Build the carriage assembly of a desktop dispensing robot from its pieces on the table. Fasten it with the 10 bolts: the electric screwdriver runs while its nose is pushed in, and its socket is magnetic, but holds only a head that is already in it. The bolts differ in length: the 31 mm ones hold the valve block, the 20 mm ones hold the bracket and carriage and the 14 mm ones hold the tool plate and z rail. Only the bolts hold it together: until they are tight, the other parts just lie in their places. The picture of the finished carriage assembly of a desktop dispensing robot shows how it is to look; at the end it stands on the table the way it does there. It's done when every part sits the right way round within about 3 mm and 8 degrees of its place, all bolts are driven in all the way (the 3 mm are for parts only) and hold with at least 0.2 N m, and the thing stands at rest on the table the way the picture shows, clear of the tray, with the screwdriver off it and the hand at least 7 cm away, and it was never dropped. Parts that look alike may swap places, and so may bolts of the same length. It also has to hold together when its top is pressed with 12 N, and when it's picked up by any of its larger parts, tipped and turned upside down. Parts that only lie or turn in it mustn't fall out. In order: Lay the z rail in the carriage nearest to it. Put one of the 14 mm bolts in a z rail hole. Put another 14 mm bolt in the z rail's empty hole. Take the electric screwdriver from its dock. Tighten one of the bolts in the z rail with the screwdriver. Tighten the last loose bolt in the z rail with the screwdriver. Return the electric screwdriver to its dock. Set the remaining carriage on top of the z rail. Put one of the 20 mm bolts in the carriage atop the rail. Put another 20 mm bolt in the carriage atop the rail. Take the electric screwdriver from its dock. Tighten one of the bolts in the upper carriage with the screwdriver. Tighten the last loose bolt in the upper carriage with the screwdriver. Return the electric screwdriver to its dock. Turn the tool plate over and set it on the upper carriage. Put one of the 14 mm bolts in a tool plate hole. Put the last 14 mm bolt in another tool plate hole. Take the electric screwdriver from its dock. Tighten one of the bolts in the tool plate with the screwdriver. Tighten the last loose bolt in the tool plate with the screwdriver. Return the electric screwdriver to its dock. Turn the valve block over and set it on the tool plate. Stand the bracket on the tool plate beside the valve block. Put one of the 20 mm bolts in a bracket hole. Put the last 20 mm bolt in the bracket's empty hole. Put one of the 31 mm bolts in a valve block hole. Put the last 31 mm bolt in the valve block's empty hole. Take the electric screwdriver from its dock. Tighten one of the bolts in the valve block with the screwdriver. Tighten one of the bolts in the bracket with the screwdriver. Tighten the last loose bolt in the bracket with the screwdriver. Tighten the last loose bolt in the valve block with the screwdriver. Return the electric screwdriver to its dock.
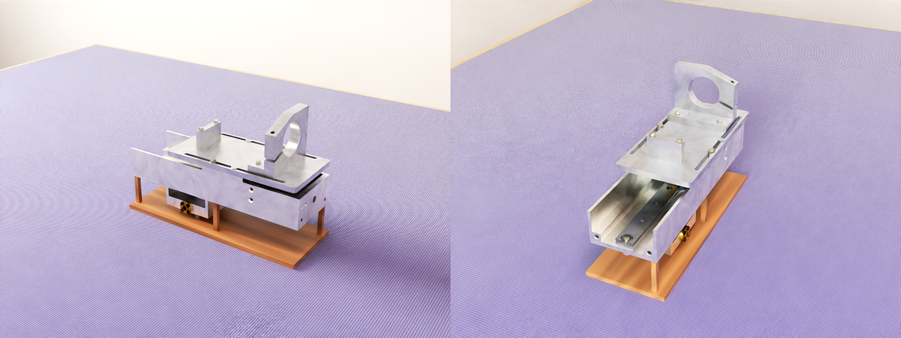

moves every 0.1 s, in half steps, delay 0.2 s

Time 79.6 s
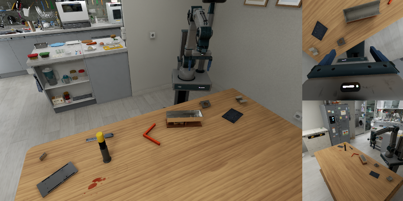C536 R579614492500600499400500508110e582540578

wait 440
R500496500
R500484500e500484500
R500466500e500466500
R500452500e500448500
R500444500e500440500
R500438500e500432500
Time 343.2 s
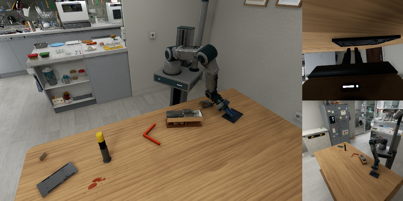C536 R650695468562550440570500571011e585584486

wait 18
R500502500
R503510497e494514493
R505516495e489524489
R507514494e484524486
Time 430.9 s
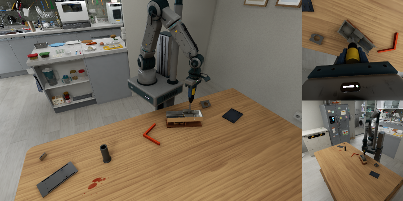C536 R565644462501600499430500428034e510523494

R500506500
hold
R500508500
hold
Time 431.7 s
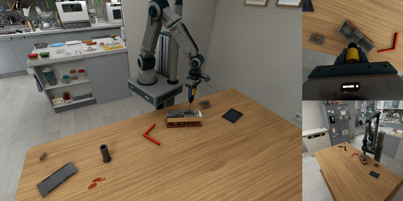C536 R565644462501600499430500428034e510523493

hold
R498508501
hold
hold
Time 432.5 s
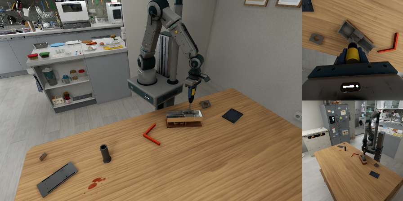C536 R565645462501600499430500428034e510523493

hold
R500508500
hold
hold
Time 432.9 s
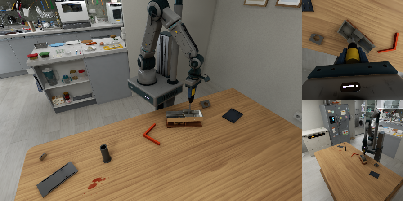C536 R565645462501600499430500428034e510523493

hold
hold
hold
hold
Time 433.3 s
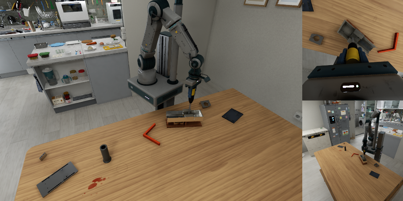C536 R565645462501600499430500428034e511524493

hold
R498508501
hold
hold
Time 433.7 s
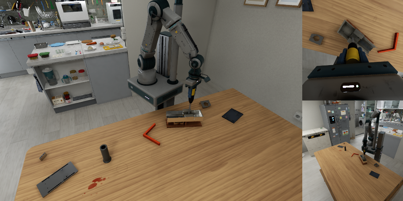C536 R565645462501600499430500428034e511524493

hold
hold
hold
hold
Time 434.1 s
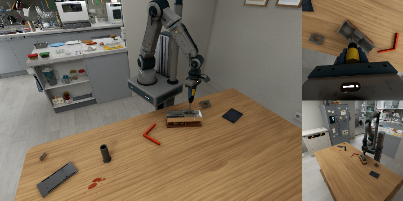C536 R565645462501600499430500428034e511524493

hold
R500508500
hold
hold
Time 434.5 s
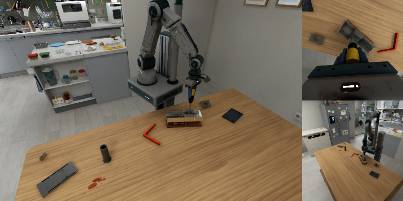C536 R565645462501600499430500428034e511524493

hold
hold
hold
hold
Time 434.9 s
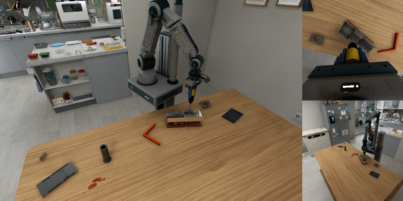C536 R565645462501600499430500428034e511524493

R498508501
hold
hold
hold
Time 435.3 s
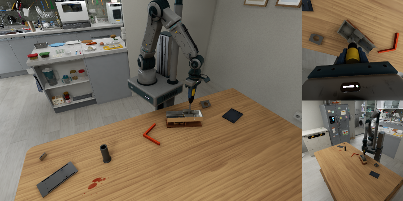C536 R565645462501600499430500428034e511524493

hold
hold
hold
Re490508478
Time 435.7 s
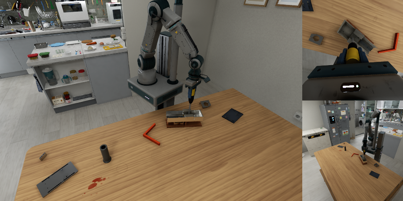C536 R565646462501600499431500428034e511524493

hold
R498506501
hold
hold
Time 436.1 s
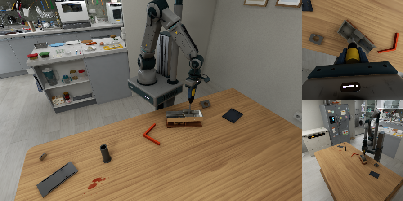C536 R565646462501600499430500428034e509524491

hold
hold
R498498501
R499486498
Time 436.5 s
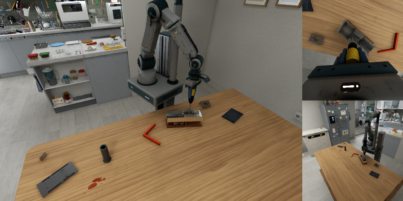C536 R565645462501600499430500428034e509524491

R498468499
R496448499
R485442492
R470452475
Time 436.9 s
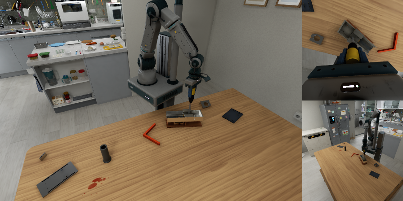C536 R565643462501600500430500428034e508523492

R469478469
R480500479
R492510492
hold
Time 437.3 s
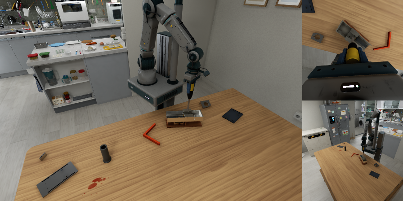C536 R560634458501600499430500428034e503521498

hold
hold
hold
hold
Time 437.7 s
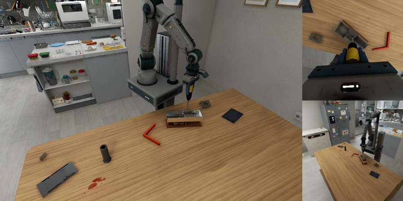C536 R559635457501600499430500428034e503521497

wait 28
R500502500
R501514498
R501526498
R501528498
R500520500
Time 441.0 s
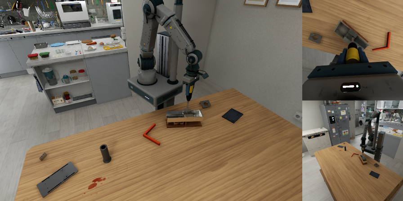C536 R559637457501600499430500428034e503521496

R501514502
R500510500
R500508500
R498508501
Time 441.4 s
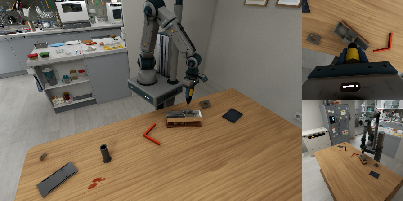C536 R559641457501600499430500428034e505523492

R499508502
R499508502
hold
hold
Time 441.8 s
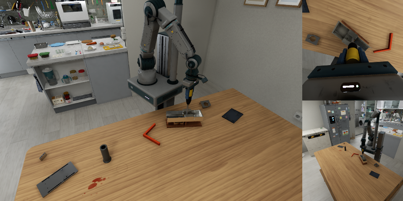C536 R559643457501600499430500428034e505523491

R500506500
hold
hold
R499506502
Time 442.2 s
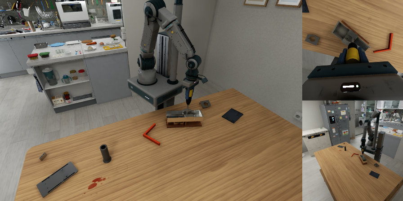C536 R559644456501600499430500428034e506523491

hold
hold
hold
hold
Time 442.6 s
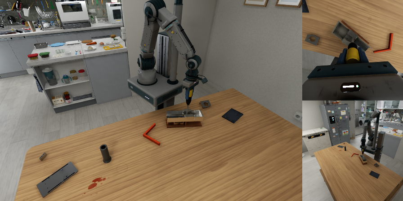C536 R559644456501600499430500428034e506524491

R499508502
hold
hold
hold
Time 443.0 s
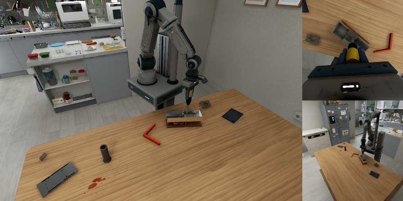C536 R559644457501600499430500428034e506524491

hold
hold
hold
hold
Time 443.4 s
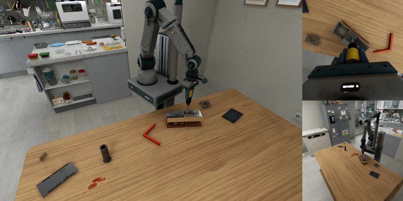C536 R559644457501600499430500428034e506524491

R501508502
hold
R500506500
hold
